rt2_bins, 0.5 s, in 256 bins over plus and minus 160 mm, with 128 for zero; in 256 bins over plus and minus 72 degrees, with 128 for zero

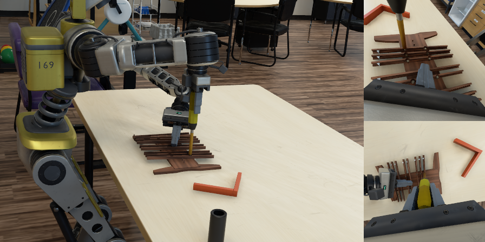R 392 -145 949, 1 -1 -100, 0 -100 1, 31. L 362 -64 797, -39 -68 -62, -87 50 0, 0. Base. Camera -263 -1587 1481, 37 86 -34, 93 -37 7

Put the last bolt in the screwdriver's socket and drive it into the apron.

0 128 128 127 128 128 128 207 128 128 127 128 128 128 254 128 128 128
